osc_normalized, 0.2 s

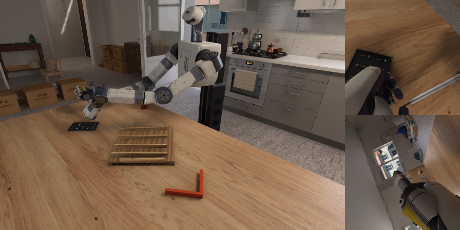R 795 -151 186, 58 31 75, 81 -32 -49, 0, tips 68 94 79, 23 54 91, 5 47 87, -11 43 82, -29 47 77. L 726 -4 47, -29 -70 -65, -91 -1 40, 5, tips 17 -33 106, 18 -62 108, 6 -44 74, -10 -40 66, -21 -39 60. Base. Camera 755 1185 564, -38 -82 -43, -91 41 1

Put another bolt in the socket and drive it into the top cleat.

[-0.042, 0.073, 0.043, -0.092, -0.048, 0.042, 1.00, 0.000, 0.000, 0.000, 0.000, 0.000, 0.000, 0.000, 0.000, 0.000, 0.000, 0.000, 0.000, 0.000, 0.000, 0.000, 0.019, 0.068, 0.041, 0.028, -0.020, -0.021, 0.90, 0.000, 0.000, 0.000, 0.000, 0.000, 0.000, 0.000, 0.000, 0.000, 0.000, 0.000, 0.000, 0.000, 0.000, 0.000, 0.000, 0.000, 0.000]
